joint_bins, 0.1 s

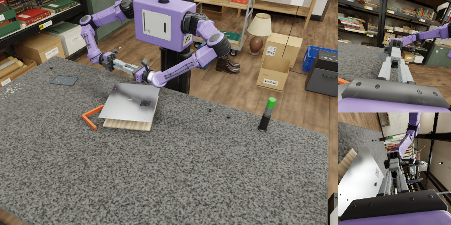R joints 53 57 104 113 -3 -42 -3, 431 -12 194, 0 100 -1, 0 1 100, 15. L joints 102 49 48 112 54 -50 48, 433 12 195, 0 -100 1, -100 0 1, 23. Torso joints 705. Base. Camera 1345 838 919, -65 -39 -65, -53 85 1

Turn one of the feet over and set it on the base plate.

128 128 128 128 128 128 128 26 128 128 128 128 128 128 128 50 128 128 128 128
